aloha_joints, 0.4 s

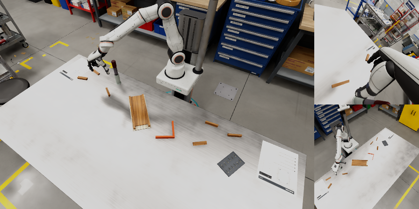R joints 45 11 109 -45 41 42, 436 -462 963, -6 2 -100, 26 -97 -3, 79, tips 21 -2 176, 21 135 178, 9 62 106, -14 57 94, -30 55 84. Torso joints 467. Base. Camera 1092 464 1847, -53 -33 -78, -52 85 0
[0.794, 0.189, 1.898, -0.781, 0.712, 0.732, 0.58, 0.021, -0.002, 0.176, 0.021, 0.135, 0.178, 0.009, 0.062, 0.106, -0.014, 0.057, 0.094, -0.030, 0.055, 0.084, 0.467, 0.000, 0.000, 0.000]

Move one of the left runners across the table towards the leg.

[0.707, 0.314, 1.858, -1.024, 0.898, 1.157, 0.59, 0.022, -0.003, 0.177, 0.021, 0.136, 0.178, 0.009, 0.062, 0.106, -0.014, 0.057, 0.094, -0.030, 0.056, 0.083, 0.467, 0.000, 0.000, 0.000]
